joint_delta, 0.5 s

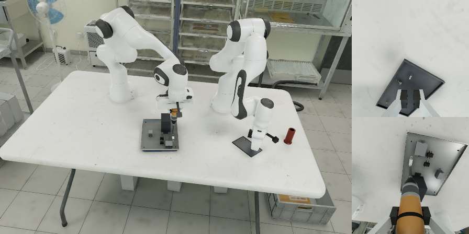R joints 3 25 47 111 -15 62 -141, 446 66 210, -17 -8 -98, 33 -94 2, 35. L joints -9 19 -12 148 16 13 -139, 455 532 44, -1 0 -100, 97 -25 -1, 8. Camera 1648 196 1075, -80 -8 -60, -13 99 4

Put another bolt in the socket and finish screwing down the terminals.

R500499500499501501500465 L498504503499502498499501
